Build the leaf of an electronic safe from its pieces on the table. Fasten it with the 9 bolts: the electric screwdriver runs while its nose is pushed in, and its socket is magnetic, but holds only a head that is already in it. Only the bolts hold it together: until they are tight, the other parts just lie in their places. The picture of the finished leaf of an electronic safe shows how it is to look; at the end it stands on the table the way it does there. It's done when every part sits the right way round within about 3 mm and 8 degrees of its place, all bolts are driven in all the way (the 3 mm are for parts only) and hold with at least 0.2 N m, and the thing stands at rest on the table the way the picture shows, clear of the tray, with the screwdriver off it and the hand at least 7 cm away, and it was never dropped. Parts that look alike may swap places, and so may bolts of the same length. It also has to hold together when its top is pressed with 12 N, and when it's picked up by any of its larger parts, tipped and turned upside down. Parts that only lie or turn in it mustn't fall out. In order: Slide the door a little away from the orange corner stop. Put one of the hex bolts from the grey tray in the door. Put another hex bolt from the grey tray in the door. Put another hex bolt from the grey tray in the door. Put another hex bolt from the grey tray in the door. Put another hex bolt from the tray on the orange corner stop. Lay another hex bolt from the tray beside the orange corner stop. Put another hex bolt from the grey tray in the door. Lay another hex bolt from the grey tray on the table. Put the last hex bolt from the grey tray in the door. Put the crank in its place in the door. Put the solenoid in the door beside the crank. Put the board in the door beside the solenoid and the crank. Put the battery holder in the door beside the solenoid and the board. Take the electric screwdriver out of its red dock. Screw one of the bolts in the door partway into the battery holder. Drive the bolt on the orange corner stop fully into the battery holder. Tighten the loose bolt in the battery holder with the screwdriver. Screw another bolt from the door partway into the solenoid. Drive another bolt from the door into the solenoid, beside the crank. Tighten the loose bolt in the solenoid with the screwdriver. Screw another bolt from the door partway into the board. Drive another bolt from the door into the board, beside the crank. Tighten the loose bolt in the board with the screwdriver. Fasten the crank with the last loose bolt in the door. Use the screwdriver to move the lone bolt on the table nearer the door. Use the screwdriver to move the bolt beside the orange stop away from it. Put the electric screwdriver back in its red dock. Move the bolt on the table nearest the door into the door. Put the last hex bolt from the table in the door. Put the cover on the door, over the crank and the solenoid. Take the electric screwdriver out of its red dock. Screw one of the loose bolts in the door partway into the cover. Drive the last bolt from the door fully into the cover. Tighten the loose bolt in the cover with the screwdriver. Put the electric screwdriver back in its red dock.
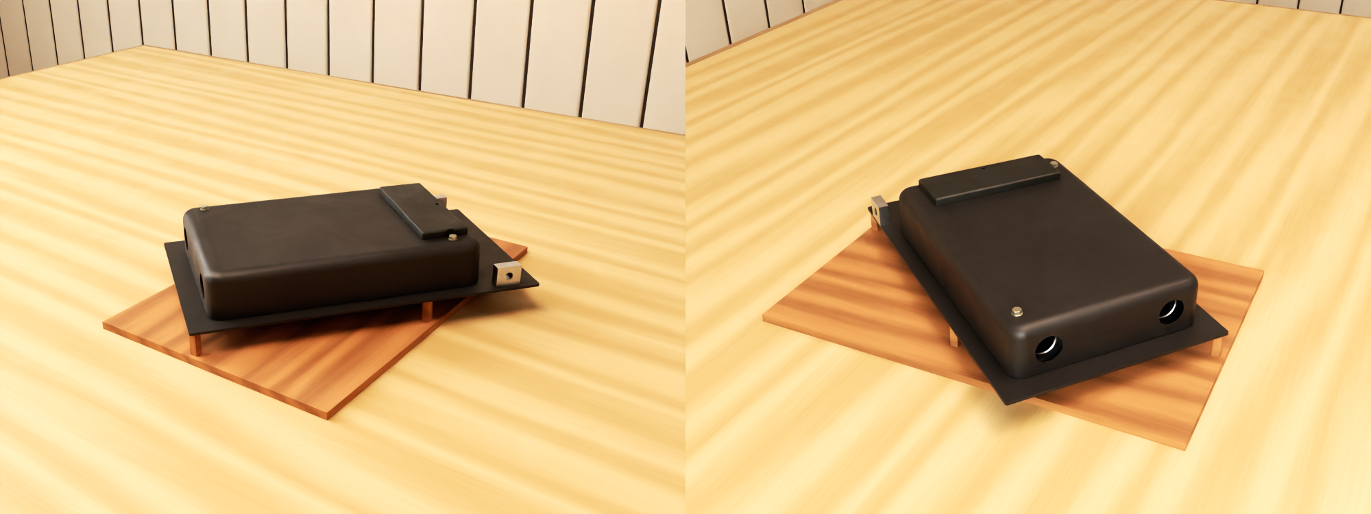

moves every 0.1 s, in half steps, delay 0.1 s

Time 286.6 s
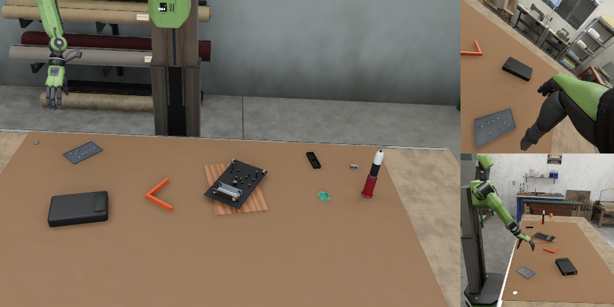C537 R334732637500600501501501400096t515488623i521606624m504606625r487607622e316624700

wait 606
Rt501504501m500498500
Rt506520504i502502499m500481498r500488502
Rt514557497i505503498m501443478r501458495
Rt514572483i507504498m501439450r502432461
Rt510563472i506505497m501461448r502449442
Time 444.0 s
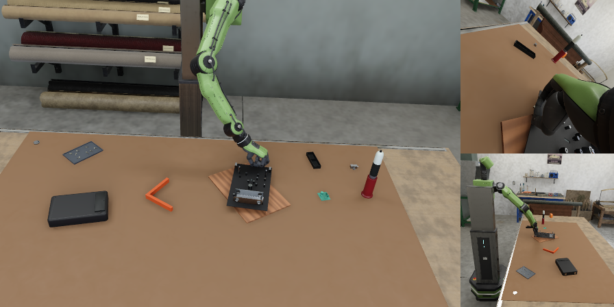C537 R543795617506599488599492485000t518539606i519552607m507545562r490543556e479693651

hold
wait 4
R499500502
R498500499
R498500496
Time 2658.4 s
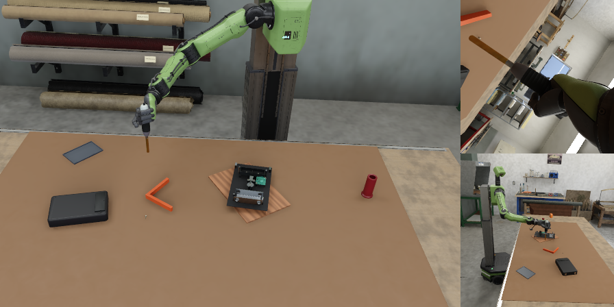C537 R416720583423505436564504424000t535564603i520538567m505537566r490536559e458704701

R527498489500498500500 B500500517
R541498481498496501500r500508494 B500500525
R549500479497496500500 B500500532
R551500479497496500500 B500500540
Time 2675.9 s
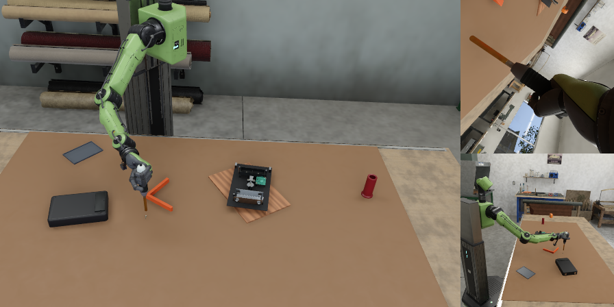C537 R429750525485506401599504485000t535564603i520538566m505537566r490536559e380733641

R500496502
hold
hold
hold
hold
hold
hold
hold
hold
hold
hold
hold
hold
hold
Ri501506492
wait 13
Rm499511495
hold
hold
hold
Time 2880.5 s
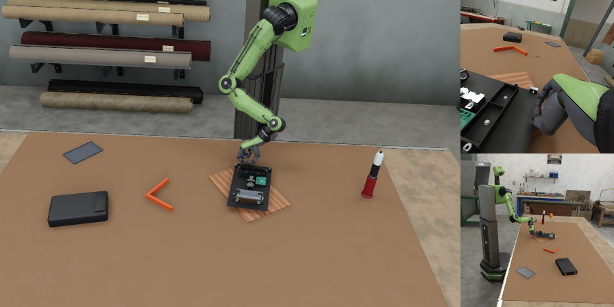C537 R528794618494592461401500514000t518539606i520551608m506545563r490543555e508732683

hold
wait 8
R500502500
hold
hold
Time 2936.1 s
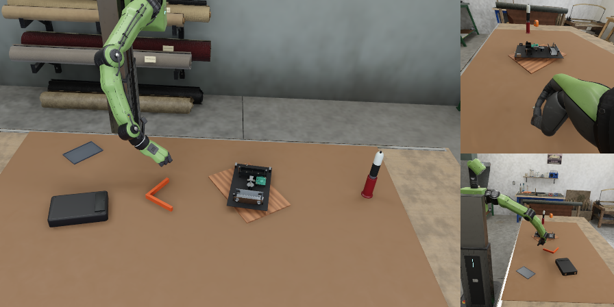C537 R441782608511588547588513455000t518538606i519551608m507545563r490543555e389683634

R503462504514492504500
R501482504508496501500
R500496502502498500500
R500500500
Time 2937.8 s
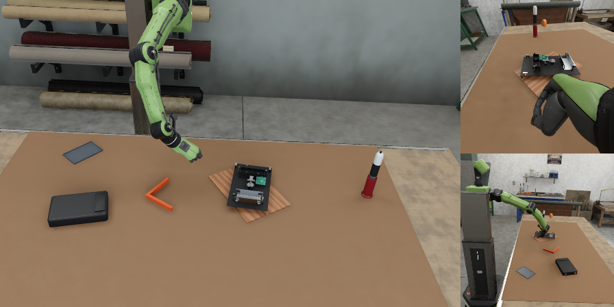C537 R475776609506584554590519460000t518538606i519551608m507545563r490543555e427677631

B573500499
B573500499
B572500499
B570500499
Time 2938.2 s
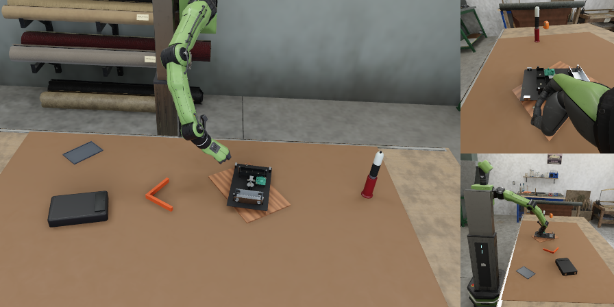C537 R509776609506584554590519460000t518538606i519551608m507545563r490543555e464677632

B567500499
B562500499
B556500499
B549500499
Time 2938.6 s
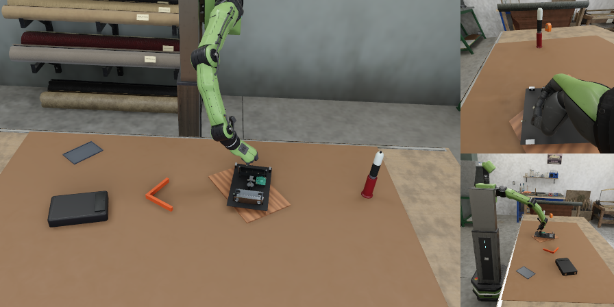C537 R533776610506584554590519460000t518538606i519551608m507545563r490543555e485677632

B542500499
B533500499
B524500500
R498498502 B514500500
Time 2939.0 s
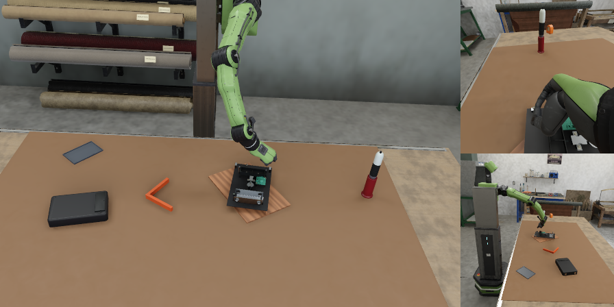C537 R550776610506584554589519460000t518538606i519551608m507545563r490543555e502677632

hold
hold
hold
hold
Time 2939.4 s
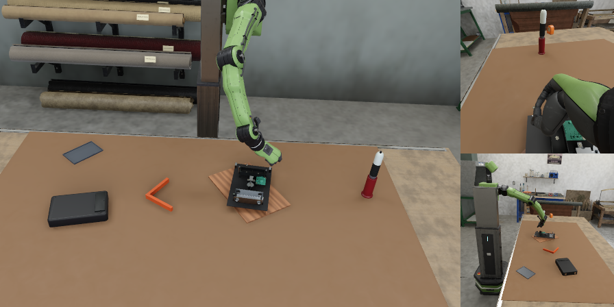C537 R554776610506584554590519460000t518538606i519551608m507545563r490543555e506677632

R502500500
hold
hold
hold
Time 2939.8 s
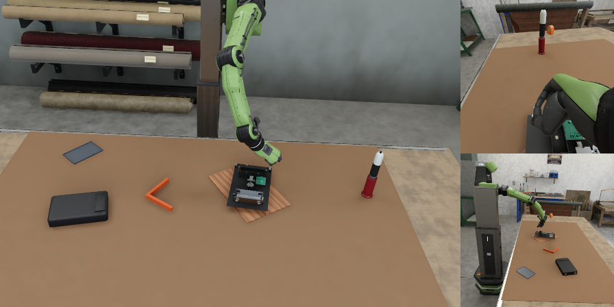C537 R554776610507584554590519460000t518538606i519551608m507545563r490543555e506677632

hold
hold
hold
hold
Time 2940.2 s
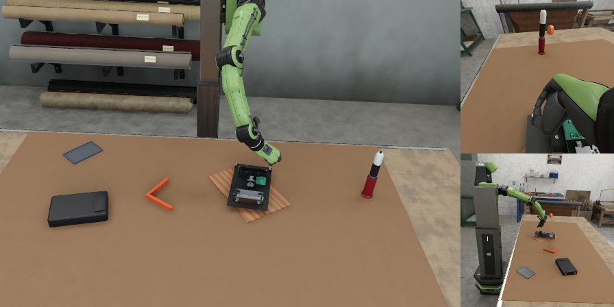C537 R553776610507584554590519460000t518538606i519551608m507545563r490543555e506677632

hold
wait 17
Rt500506496
hold
Ri501495497
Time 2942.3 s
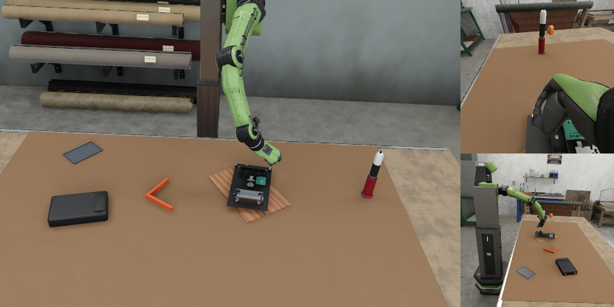C537 R553776610507584554590519460000t518538606i519551608m507545563r490543555e506677632

hold
hold
hold
Rt501506497
hold
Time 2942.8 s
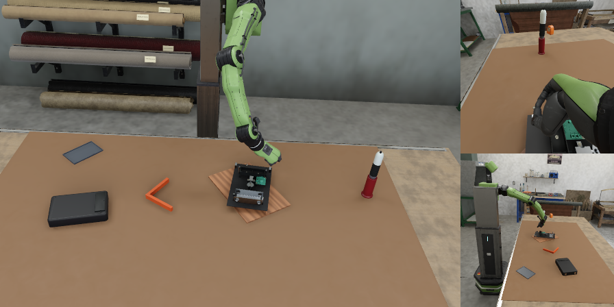C537 R553776610507584554590519460000t518538606i519551608m507545563r490543555e506677632

hold
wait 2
R500498500
R500486500e500486500
R500468500e500470500
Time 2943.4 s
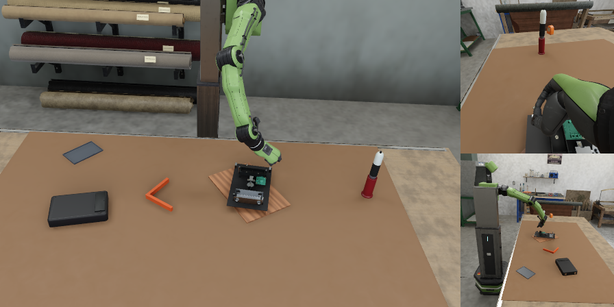C537 R553776610507584554590519460000t518538606i519551608m507545563r490543555e506677632

R500452502e500452500
R500446504e500446500
R500446502e498446500
R500454502e498454502
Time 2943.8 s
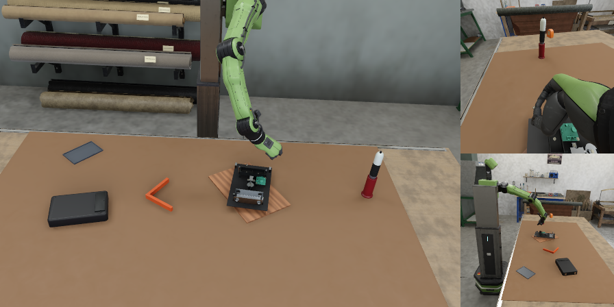C537 R553765610506584554590519460000t518538606i519551608m507545563r490543555e506666632

R500470502
hold
hold
hold
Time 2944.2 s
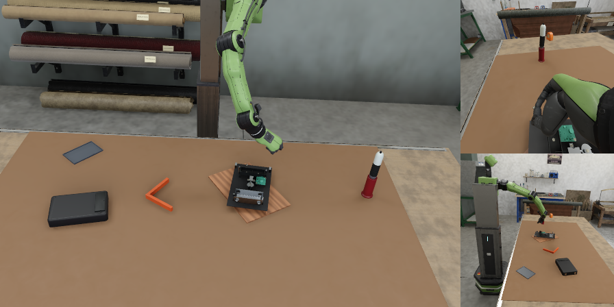C537 R553761610507584554590519460000t518538606i519551608m507545563r490543555e505662632

hold
R500498500
hold
hold
R495510506492492501500
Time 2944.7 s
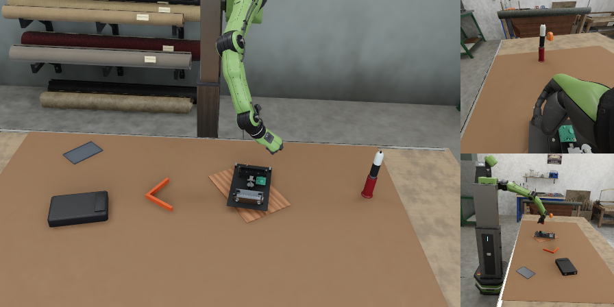C537 R553761610507584554590519460000t518538606i519551608m507545563r490543555e506662632

R488522513482482500500
R484528518476476499500
R484528518474474501500
R484526516475474503500
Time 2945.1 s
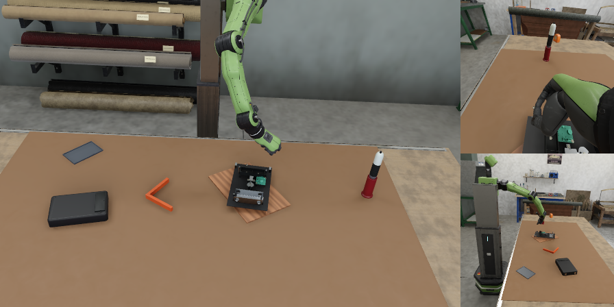C537 R551766612500590543594514469000t518538606i519551608m507545563r490543555e504662632

R484524516475474503500
R482524516476474501500
R482524516476474501500
R482528516474476501500
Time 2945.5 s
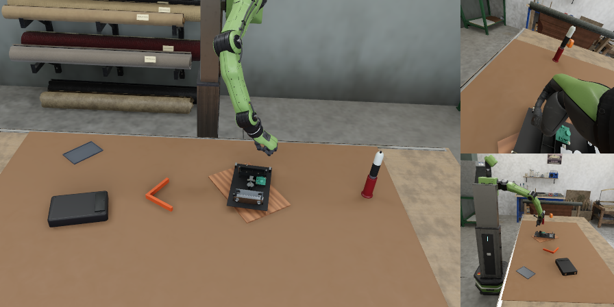C537 R547772615493596526598512485000t518538606i519551608m507545563r490543555e503662633

R482532514474480499500
R487540509474488495500
R492546503475496491500
R496546504481504490500
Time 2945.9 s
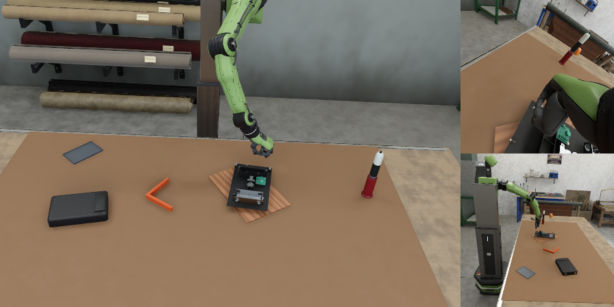C537 R544779616492599507600508495000t518538606i519551608m507545563r490543555e498666636

R499540506487506492500
R501526506492504495500
hold
hold
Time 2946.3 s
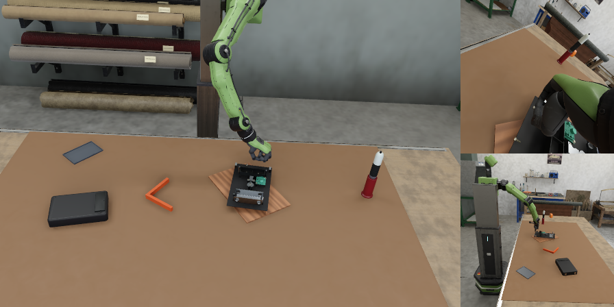C537 R543786617497600498600503492000t518538606i519551608m507545563r490543555e493676642

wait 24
Rt501506496
hold
R500506502498502498500
R498518502496502498500
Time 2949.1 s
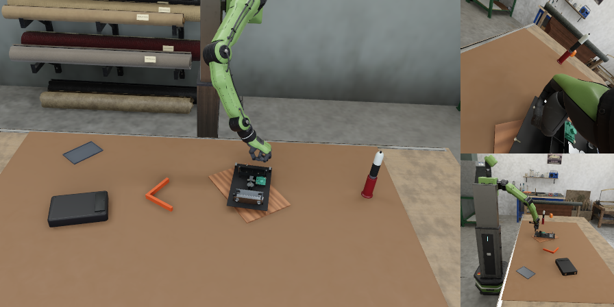C537 R544786617497600498600503492000t518538606i519551608m507545563r490543555e493676642

R498524504494504495500
R496526502494504495500
R498522502494502495500
R500518500496502498500
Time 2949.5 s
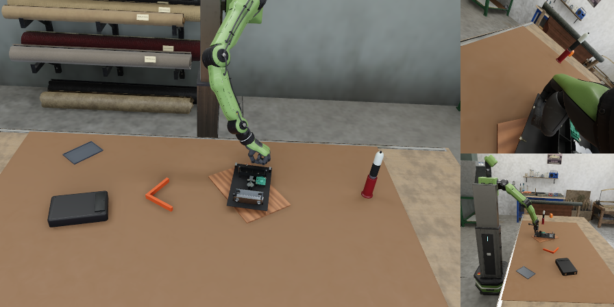C537 R543792617500600495599499489000t518538606i519551608m507545563r490543555e492683647

R500514500496502498500
R502510502
R500506502
hold
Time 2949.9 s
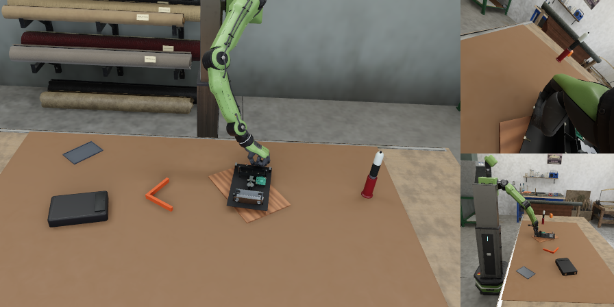C537 R543794617501600493599498488000t518538606i519551608m507545563r490543555e492686649

hold
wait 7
R500502500
hold
hold
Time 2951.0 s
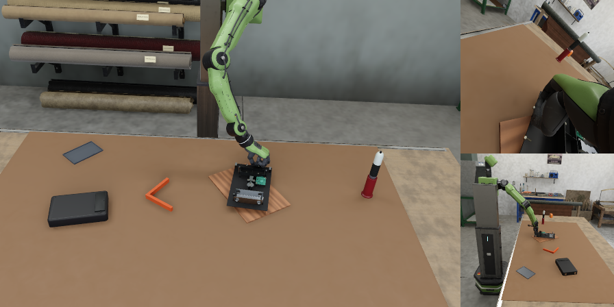C537 R543794617502600493599498488000t518538606i519551608m507545563r490543555e492686649

R500500502500500500500
hold
hold
R500502500
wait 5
R500498502
hold
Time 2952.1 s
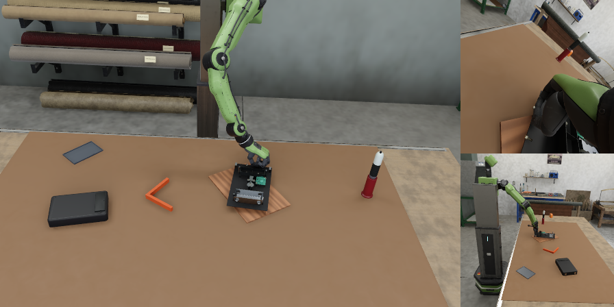C537 R543795617502600493599497488000t518538606i519551608m507545563r490543555e492686649

R500500500
R500502500
hold
hold
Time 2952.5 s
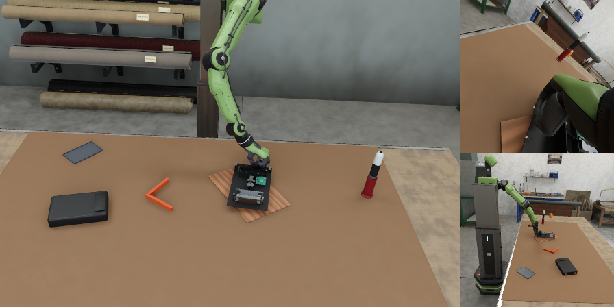C537 R543795617502600493599498488000t518538606i519551608m507545563r490543555e492687649

hold
hold
hold
hold
R500500502
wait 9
R498500502
hold
R500502502
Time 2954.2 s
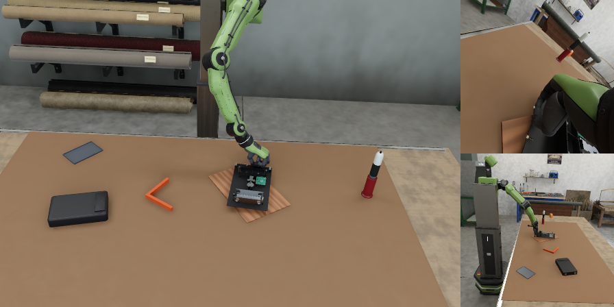C537 R543795618502600493599498488000t518538606i519551608m507545563r490543555e491686650

R500502500
hold
hold
hold
hold
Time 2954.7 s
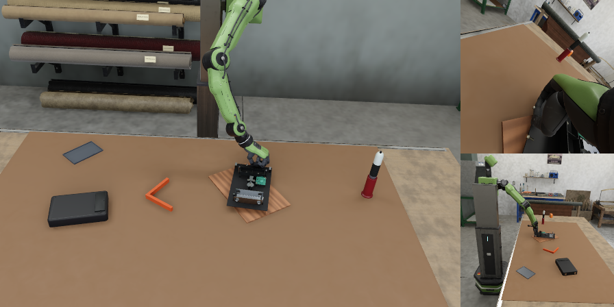C537 R543795618502600493599497488000t518538606i519551608m507545563r490543555e492687650

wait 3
R500500500
R500500498
R500500496
R499500494
R499500492498500500500
R499500492
R499502492
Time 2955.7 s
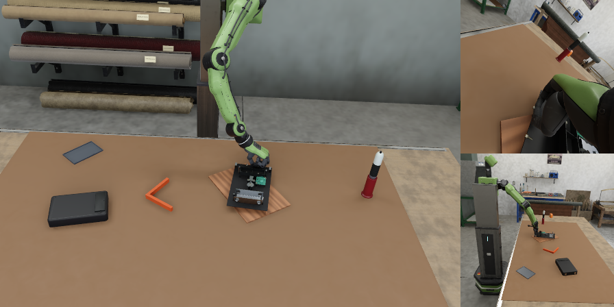C537 R543795617502600493599497488000t518538606i519550608m507545563r490543555e492687650

R499502494500502500500
hold
hold
hold
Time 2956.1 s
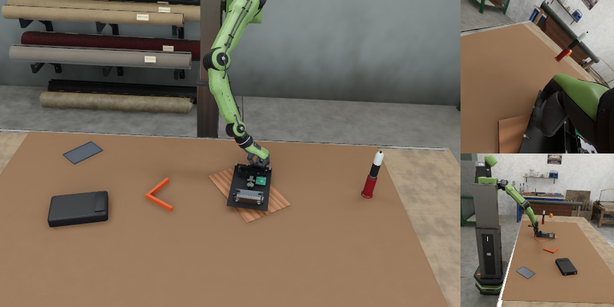C537 R543795616502600492599497488000t519538606i519550608m507545563r490543555e492687650

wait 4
Rt500503498i500498499
Rt499500500i500499500
Rt500498500i500501500
Rt500498500i500503500
hold
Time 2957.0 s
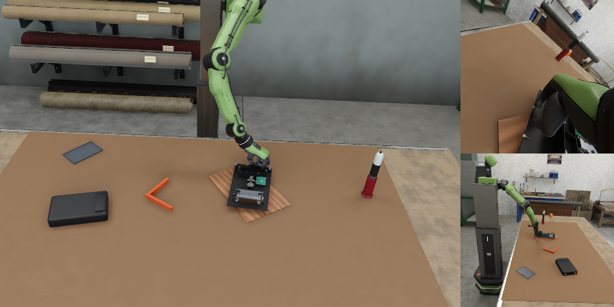C537 R543795616502600492599497487000t518537606i519550607m507545563r490543555e492687650

hold
Ri499501501
hold
Rt500502500i499501502
Rt500503500
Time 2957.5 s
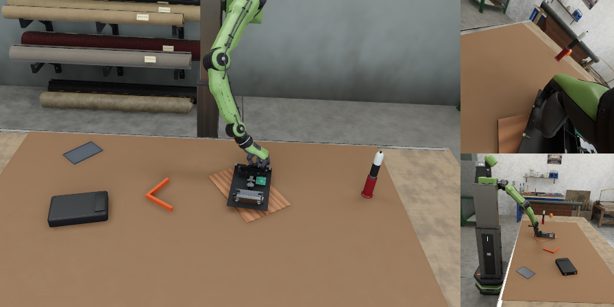C537 R543795616502600492599497487000t519536605i519552607m507545563r490543555e492687650

Rt500498500i499510501m500499503r500499503
Ri498511501m500499504r500499505
Rt499497501i498511501m500499508r500499506
Rm500499507r500499506
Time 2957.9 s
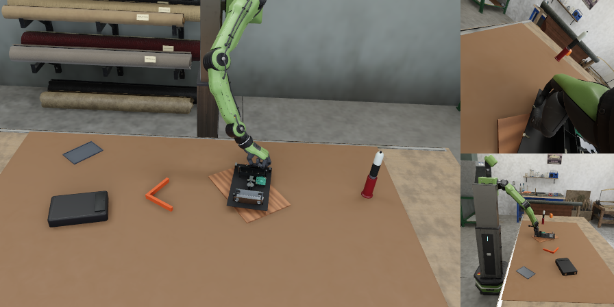C537 R543795616502600492599497487002t519535605i518560607m507544566r490542559e492687650

Ri499504501m500500506r500499505
Rt499501500i500499500
Rt500504499i501495499m499500500r500499500
Rt500506497i501492497m500500497r500500497
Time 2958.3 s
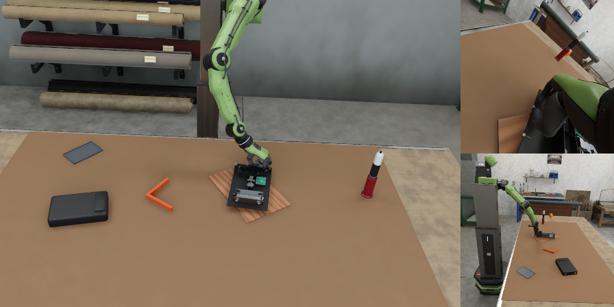C537 R543795616502600492599497487003t518535606i518563607m507544573r490541565e492687650

hold
Rm500500497r500500497
R500496500t500494503i499503503m500499503r500500504
R502488500502498500500i499504503m500500505
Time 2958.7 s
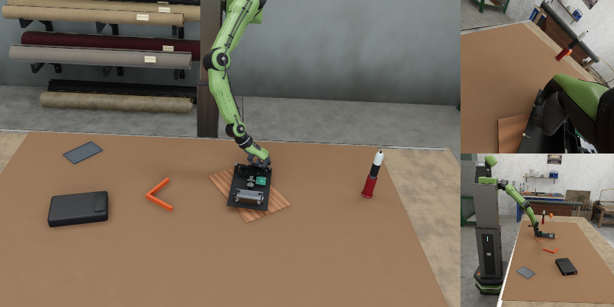C537 R543795616502600492599497487000t518540603i519556605m506543569r490540562e492687650

R500480498504496502500
R499474494504496502500r500500501
R499468488506496505500
R498462484508496505500
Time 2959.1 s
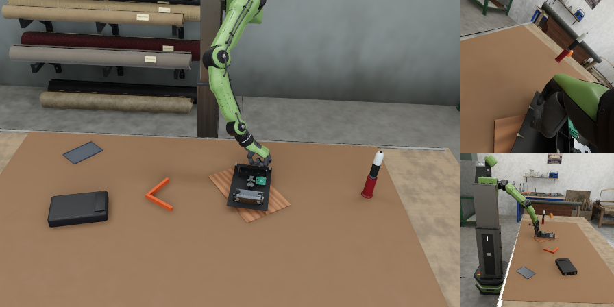C537 R543791615501600495599499490003t518534606i518560608m507543574r490540566e492683647

R498464486508496505500
R499480492
R500492498502500502500
hold
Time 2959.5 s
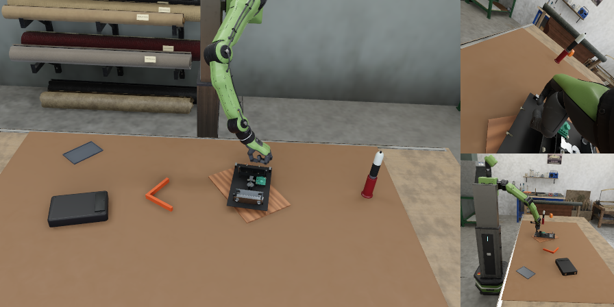C537 R542785613498600499600502492003t518534607i518560608m507543574r490540566e494676642

hold
hold
hold
hold
R500500502
hold
hold
R500500500
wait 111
R500496500t500496500i500504500
R500474496508496503500t499487500i499512500
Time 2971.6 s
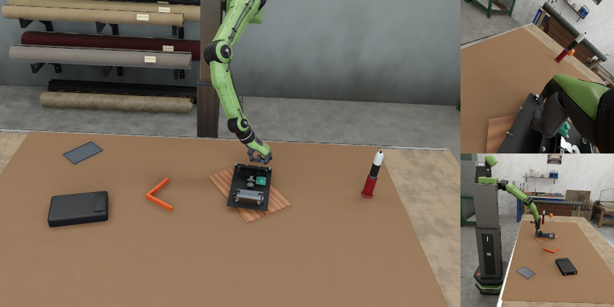C537 R542785613497600499600502491003t518534607i518560608m507543574r490540566e494676642

R505452491513492508500t497481504i497519503
R527448475511500509500t497486504i497516504
R551458461501512508500t498491503
R562474449490522503500t500496501
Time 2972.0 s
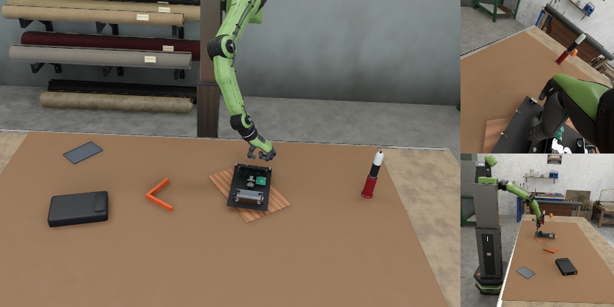C537 R544778610493600505600507494029t515517610i515578611m507543574r490540566e498667636

R561486440482528498500
R556490436478530496500
R552488435479530494500
R553482438479532494500
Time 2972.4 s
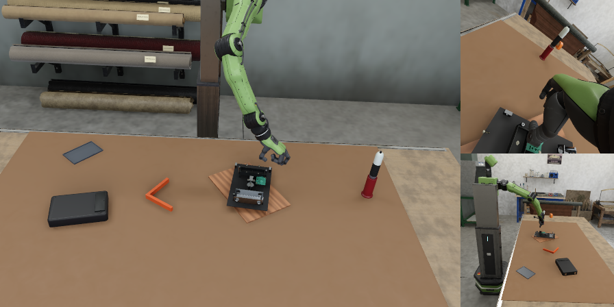C537 R558773597494600494596505473035t515513611i515581612m507543574r490540566e505667634

R553478440479534494500
R551474441479534492500
R545470443481532492500
R540468446483532492500
